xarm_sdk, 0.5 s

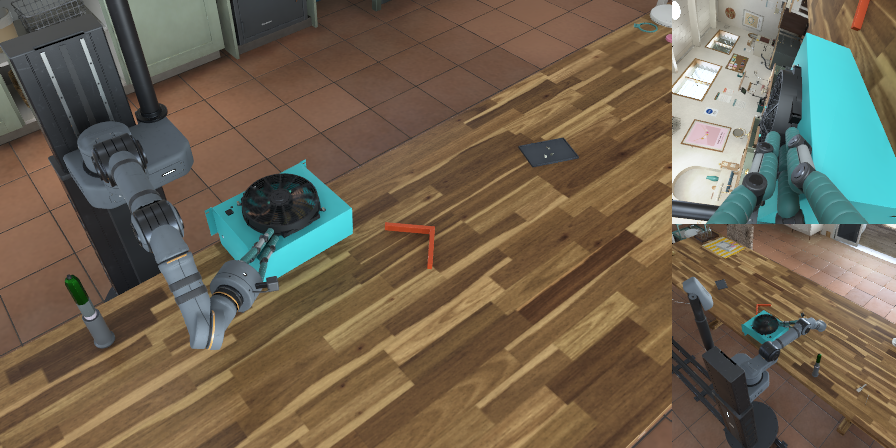R 541 187 151, -55 83 -11, 75 43 -50, 9. Base. Camera 1437 -230 1205, -57 39 -72, 59 80 -4
arm.set_servo_cartesian([540.6, 187.0, 150.8, -102.5, -59.4, 44.2])
arm.set_gripper_position(60)
base.move(0.0, 0.0, 0.0)

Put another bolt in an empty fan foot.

arm.set_servo_cartesian([540.6, 187.0, 149.8, -102.7, -59.4, 44.3])
arm.set_gripper_position(159)
base.move(0.0, 0.1, 0.0)
